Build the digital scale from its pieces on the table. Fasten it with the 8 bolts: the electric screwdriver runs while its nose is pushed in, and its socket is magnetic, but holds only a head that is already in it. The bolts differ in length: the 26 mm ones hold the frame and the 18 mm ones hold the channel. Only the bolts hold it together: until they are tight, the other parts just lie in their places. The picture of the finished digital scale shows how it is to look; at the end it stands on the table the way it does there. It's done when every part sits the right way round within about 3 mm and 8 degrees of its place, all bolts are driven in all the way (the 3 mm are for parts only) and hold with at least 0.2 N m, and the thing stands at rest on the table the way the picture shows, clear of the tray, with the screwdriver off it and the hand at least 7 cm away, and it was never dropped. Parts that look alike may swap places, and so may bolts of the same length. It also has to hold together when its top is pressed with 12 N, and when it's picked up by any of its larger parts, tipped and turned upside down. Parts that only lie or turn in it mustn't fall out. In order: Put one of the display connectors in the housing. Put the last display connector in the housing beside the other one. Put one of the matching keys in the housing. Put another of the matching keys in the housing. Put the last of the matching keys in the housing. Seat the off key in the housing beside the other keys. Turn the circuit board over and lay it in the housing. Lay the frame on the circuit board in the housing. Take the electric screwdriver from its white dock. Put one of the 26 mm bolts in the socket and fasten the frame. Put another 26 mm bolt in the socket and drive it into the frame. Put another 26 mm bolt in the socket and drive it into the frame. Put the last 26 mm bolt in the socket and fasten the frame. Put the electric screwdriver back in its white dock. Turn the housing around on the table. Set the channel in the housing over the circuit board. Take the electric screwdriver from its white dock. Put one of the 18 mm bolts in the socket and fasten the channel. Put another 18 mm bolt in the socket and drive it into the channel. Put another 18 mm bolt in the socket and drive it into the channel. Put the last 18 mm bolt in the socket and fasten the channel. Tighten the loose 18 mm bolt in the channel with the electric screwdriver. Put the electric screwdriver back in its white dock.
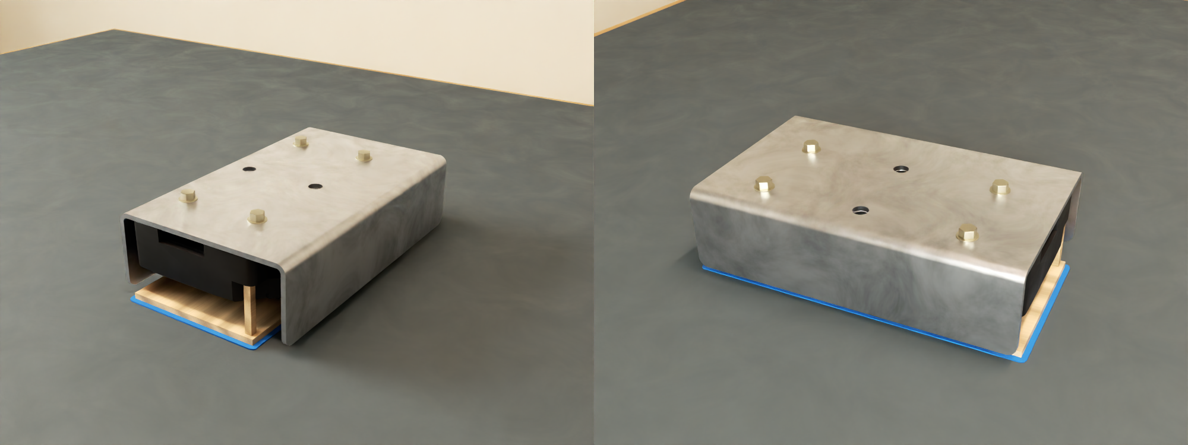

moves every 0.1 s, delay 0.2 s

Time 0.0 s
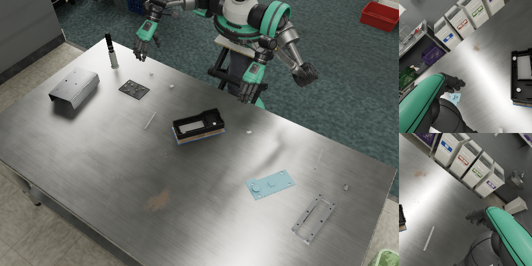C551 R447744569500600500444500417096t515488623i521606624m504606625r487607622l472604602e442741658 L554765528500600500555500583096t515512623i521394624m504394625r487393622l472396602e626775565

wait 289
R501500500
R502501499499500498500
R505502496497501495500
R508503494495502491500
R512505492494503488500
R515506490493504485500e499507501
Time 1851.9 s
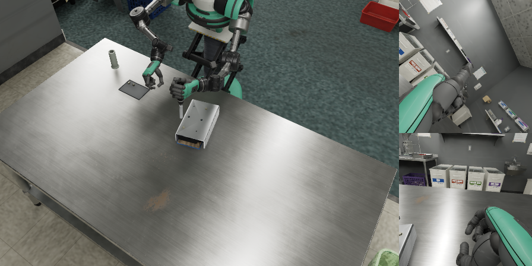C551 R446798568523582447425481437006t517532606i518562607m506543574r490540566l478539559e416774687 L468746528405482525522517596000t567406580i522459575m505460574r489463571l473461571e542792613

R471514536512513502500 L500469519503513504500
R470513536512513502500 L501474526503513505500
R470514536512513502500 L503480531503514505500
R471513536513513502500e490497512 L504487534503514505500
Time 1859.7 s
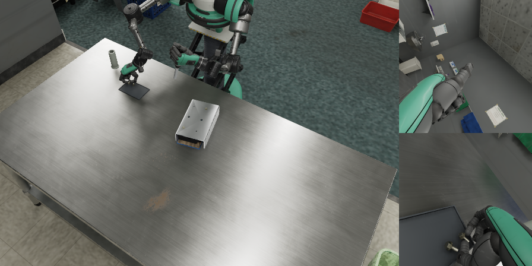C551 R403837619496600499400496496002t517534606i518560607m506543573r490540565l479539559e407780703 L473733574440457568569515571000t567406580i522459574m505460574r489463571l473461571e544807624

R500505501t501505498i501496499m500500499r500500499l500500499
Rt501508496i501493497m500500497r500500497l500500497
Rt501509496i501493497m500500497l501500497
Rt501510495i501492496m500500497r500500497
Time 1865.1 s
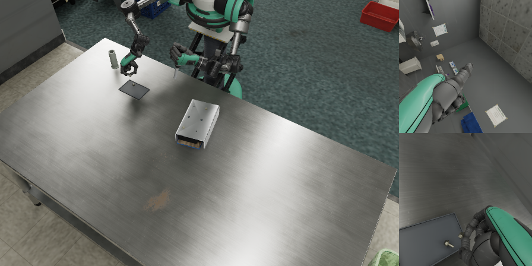C551 R410817616518597484402515484000t519541605i519555606m506545563r490543556l478542551e401775711 L473733574440457568569515571000t567406580i522459574m505460574r489463571l473461571e544807624

R528474485484490481500
R531479483484490481500
R533484480484490481500e502509502
R535488477484490481500
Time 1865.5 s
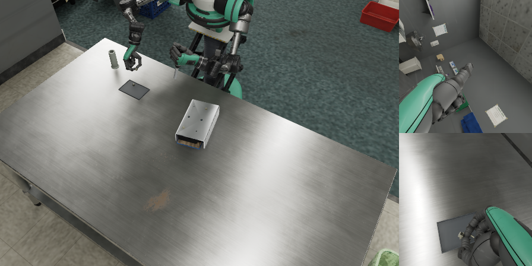C551 R422804610547582468414536464000t519541605i519555606m506545563r490543556l478542551e400778715 L473734574440457568569515571000t567406580i522459574m505460574r489463571l473461571e544807624

R538492475485490481500
R540496474485491482500
R540501472486492483500
R540505470487492484500
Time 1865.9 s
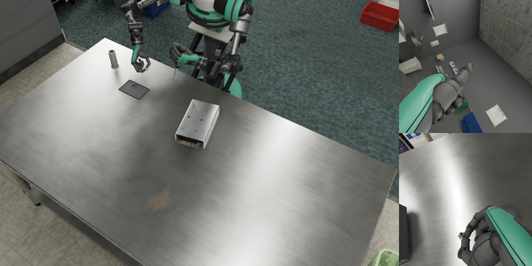C551 R439798599573557462433547443000t519541605i519555606m506545563r490543556l478542551e404784712 L473733574440457568569515571000t567406580i522459574m505460574r489463571l473461571e544807624

R541508470487492485500t501510495e521521481
R541509471488493485500
R540507472489494486500
R539504473489494487500
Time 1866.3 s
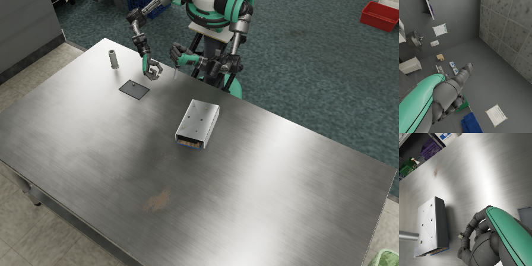C551 R458799587588531464453548426000t519541605i519555606m506545563r490543556l478542551e413793704 L473733574440457568569515571000t567406580i522459574m505460574r489463571l473461571e544807624

R529495479492496491500
R516488488
R506489495499500499500
hold
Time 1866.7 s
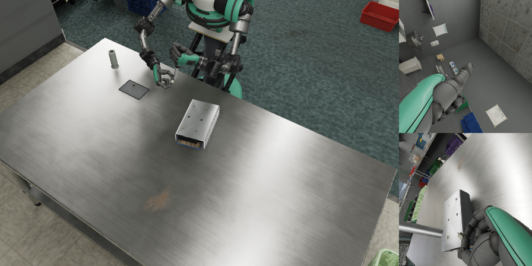C551 R472797577594512468466545417000t519541605i519555606m506545563r490543556l478542551e422797696 L473734574440457568569514571000t567406580i522459574m505460574r489463571l473461571e544807624

hold
R501500500
Ri504486488
hold
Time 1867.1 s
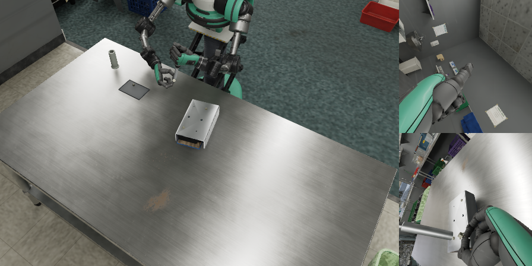C551 R473795576594511468467545417000t519541605i519555606m506545563r490543556l478542551e423797695 L473734574440457568569515571000t567406580i522459574m505460574r489463571l473461571e544807624

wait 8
Rt500510496
hold
hold
hold
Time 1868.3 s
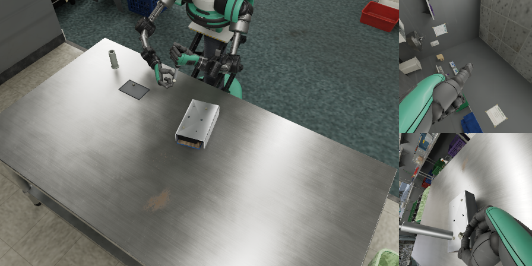C551 R473795576594511468467545417000t518541605i519555606m506545563r490543556l478542551e423797695 L473734574440457568569515571000t567406580i522459574m505460574r489463571l473461571e544807624

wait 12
Ri504485487
hold
hold
hold
hold
hold
hold
hold
hold
hold
R500498501498501499500t500509496
R500496501495501497500
R501495500494501496500
R502493500493502496500
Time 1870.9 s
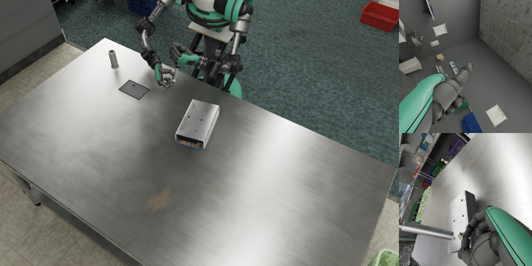C551 R473795576594509467466544416000t518540605i519555606m506545563r490543556l478542551e423798696 L473734574440457568569515571000t567406580i522459574m505460574r489463571l473461571e544807624

R502494500495502497500
R501495500
R501496500499500500500
R501496500
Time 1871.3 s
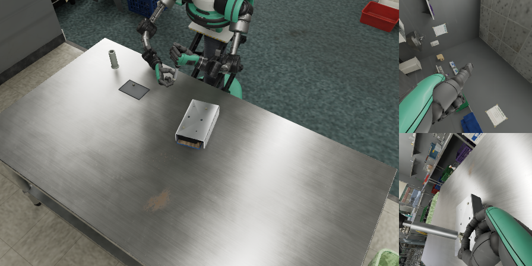C551 R473792576593502465467539414000t518540605i519555606m506545563r490543556l478542551e424801697 L473734574440457568569515571000t567406580i522459574m505460574r489463571l473461571e544807624

R501496501
hold
R501497502
R502497503t501509497
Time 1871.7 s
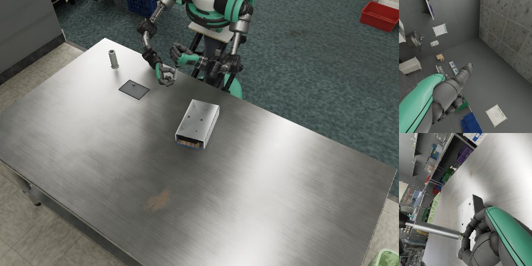C551 R473792576594502465467538414000t518540605i519555606m506545563r490543556l478542551e424800697 L473733574440457568569515571000t567406580i522459574m505460574r489463571l473461571e544806624

R502497503499500500500
R501497502497499501500
R501496501495499501500
R501495500494499502500 Lr500499495
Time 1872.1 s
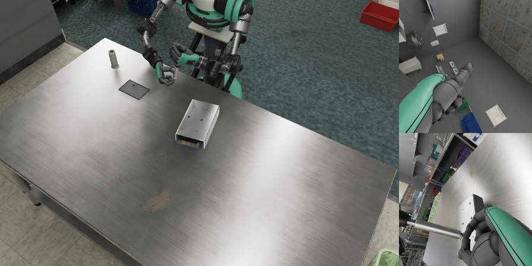C551 R474791577594501465467537413000t518541605i519555606m506545563r490543556l478542551e424801697 L473733574440457567569514571000t567406580i522459574m505460574r489463571l473461571e544807624

R501494499494498502500t500506498i503487488
R501496499494498502500i503487489
R501495499493499502500m500500501r500500501l500500501
R501495499493499502500t502507497i503486488
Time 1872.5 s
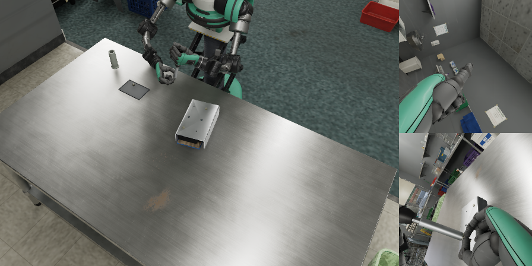C551 R474790576594501467468529410000t516540605i519555606m506545563r490543556l478542551e426802697 L473733574440457567570513571000t567405580i522459574m505460574r489463571l473461572e544807624

R501496499493498502500t502509497i503485487
R501497499492498502500t503510497i504484487
R500497498491498502500r500500499
R500498498490498503500t503512494m500500499l501500499
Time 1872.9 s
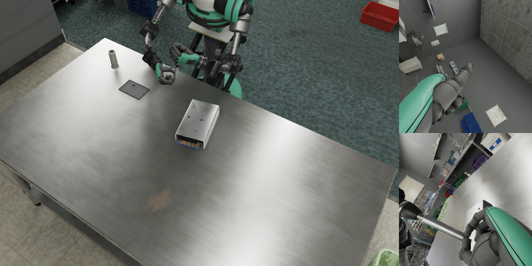C551 R474789576595500469470518406000t516540606i519555606m506545564r490543557l478542552e429804696 L473733574440457567569514571000t567406580i522459574m505460574r489463571l473461572e545807624

R501498498492498503500t503517488i502490496 Lm500499495l500500497
R501498498
R501498499501500500500e497496498 Li500500496
R500499501500500500500t502515490i502488493 L500499501500500500500
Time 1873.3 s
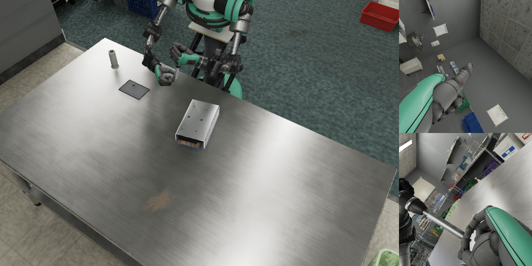C551 R474789575596500472472506404000t518541606i520551605m507545563r490543556l478542551e433806695 L474733574439459568569515571000t567406580i522459574m505461573r489464571l473462571e545806623

hold
hold
Ri502488492
hold
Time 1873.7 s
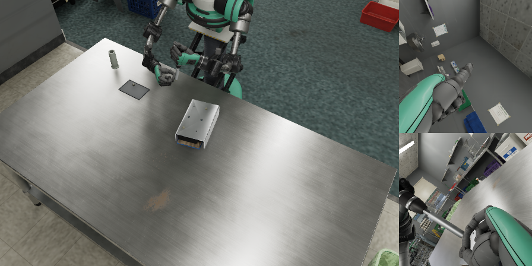C551 R474788575596499472472505404000t517542605i520551606m507545563r490543556l478542551e432806695 L473734574439460568569515571000t567406580i522459574m505461573r489464571l473462571e545806623

hold
hold
hold
hold
hold
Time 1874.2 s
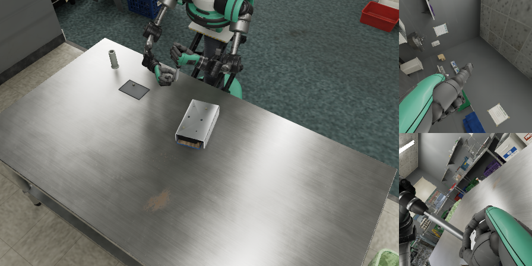C551 R474789575596500472472506404000t517542605i520551606m507545563r490543556l478542551e432806695 L474733574439459568569514571000t567406580i522459574m505461573r489464571l473462571e545806623

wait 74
R496499502
R491499503t503514491i502488493
R486500504t502508495i501494496m500500503r500499502l500499501
R483500505t501497499i499504500m500498507r500498506l501499503
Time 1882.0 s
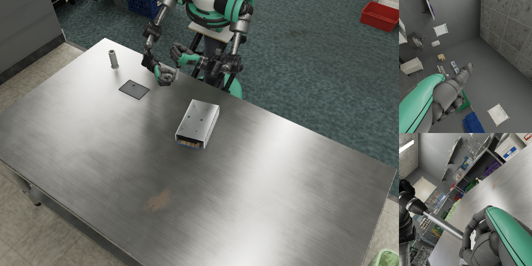C551 R472789576596500472472506404000t517542605i520551606m507545563r490543556l478542551e431806696 L474733574439459568569515571000t567406580i522460574m505461573r489464571l473462571e545806623

R483499506t500490501i498511502m500500507r500499506l501498507
R486499505t500490501m500500505r500499504
R493499503i499507502r500500502
R498499501m500500502r500500502l500500502
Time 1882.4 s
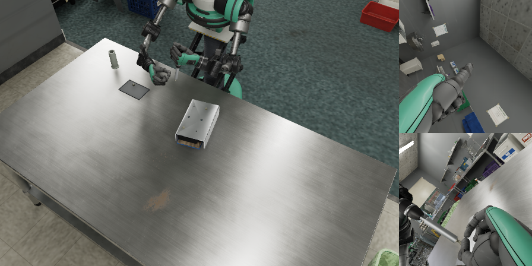C551 R465789578596500472472506404003t517534606i518560607m507544570r490541562l479539557e429806698 L474733574439459568569515571000t567406580i522460574m505461573r489464571l473462571e545806624

Ri500501500m500500502r500500502l500500502
Rm500500502r500500502
Rm500500502
Rr500499501
Rr500499501
hold
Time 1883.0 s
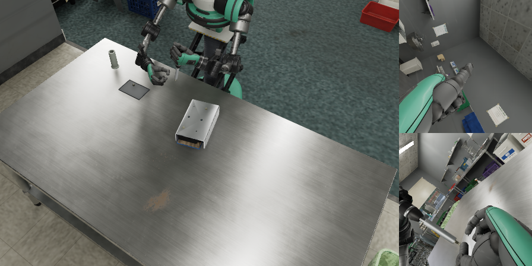C551 R465789578596500472472506404007t517531606i518563608m507544574r490540566l479539560e429806698 L474733574439459568569515571000t567406580i522460574m505461573r489464571l473462571e545806624

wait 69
R500500501500500501500 L502499501499500499500
R501502499500501507500 L507503500497500498500
R503503497499502514500 L513508498494499496500
R505505495499502520500 L519515496492499494500
R507507494499503525500 L522521494490499492500
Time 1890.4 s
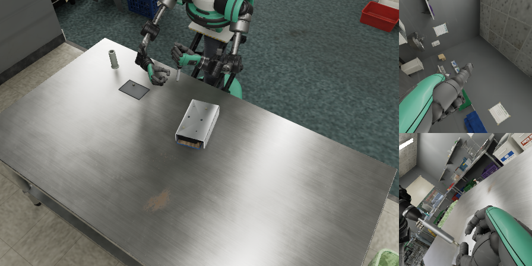C551 R465790577595509471470502405007t517531606i518563608m507544574r490540566l479539560e427804697 L476735573438463569569515570000t567406580i522460574m505461573r489464571l473462571e547806623

R508510493500504527500 L520526492489499492500
R510514492500506525500 L516529492489499492500
R512523488501510521500 L512531493492500494500
R515528486501513514500 L508529494494500496500
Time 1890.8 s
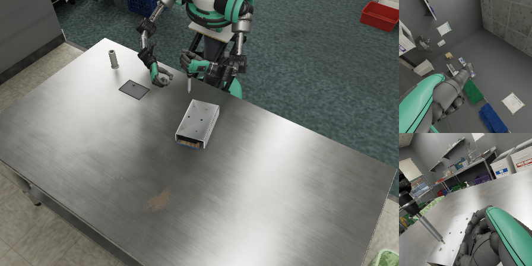C551 R468797573583543465466489407007t517531606i518563608m507544574r490540566l479539560e423797695 L485748570433481572570517569000t567406580i522460574m505461573r489464571l473462571e555806622

R514525488501513504500 L503521496
R510519492501510497500 L500513499
R504510496501506496500 L499506501499500499500
hold
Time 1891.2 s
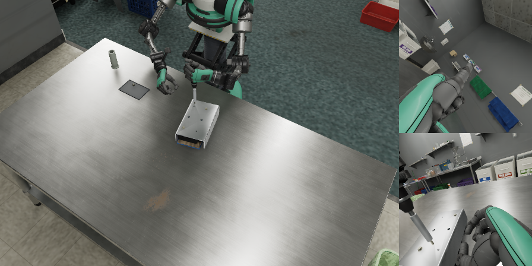C551 R473808568572551453452487413007t517531606i518563608m507544574r490540566l479539560e429802693 L487758568433487573570518569000t567406580i522460574m505461573r489464571l473462571e557807623

hold
hold
hold
hold
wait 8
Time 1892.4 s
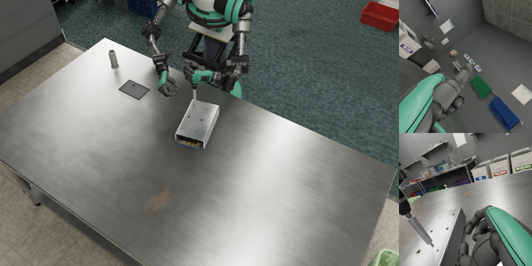C551 R473808567571550451450488414007t517531606i518563608m507544574r490540566l479539560e431803693 L486759568432487573570518569000t567406580i522460574m505461573r489464571l473462571e557807623

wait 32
L501499500500500500500
L503500496502500501500
L504501493504500503500
L505500491506500504500
L505501491506500504500
L503502494504500503500i500500496
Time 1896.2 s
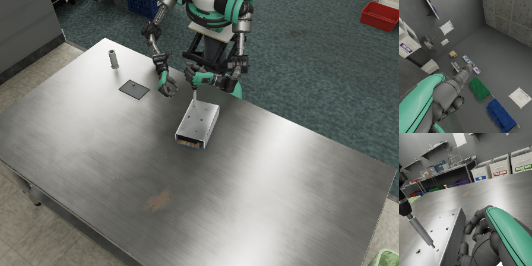C551 R473808567571551451450488414007t517531606i518563608m507544574r490540566l479539560e431803693 L488759565433480572570517570000t567406580i522460574m505461573r489464571l473462571e556807623

L502503498
L501503499
L500502500500500500500
hold
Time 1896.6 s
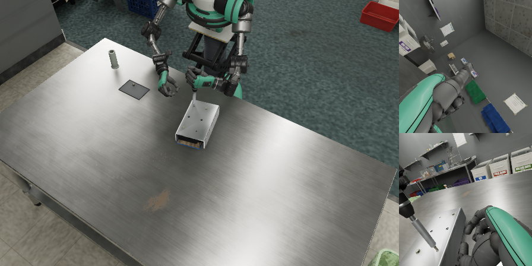C551 R473808567571550451450488414007t517531606i518563608m507544574r490540566l479539560e431803693 L489760563434475571569516570000t567406580i522460574m505461573r489464571l473462571e555808623

L500500500
L501500499
L502499499
L502499499
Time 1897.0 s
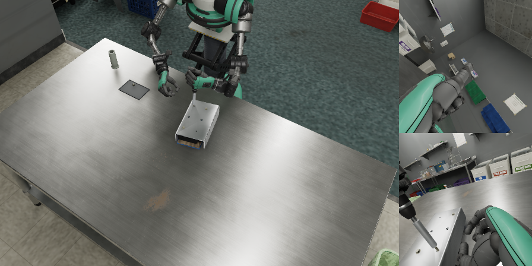C551 R473808567571550451450488414007t517531606i518563608m507544574r490540566l479539560e431803693 L489761563434475571569516570000t567406580i522460574m505461573r489464571l473462571e555808623

L502499499
L501499499
L501499499
L500500500498500499500r500499495
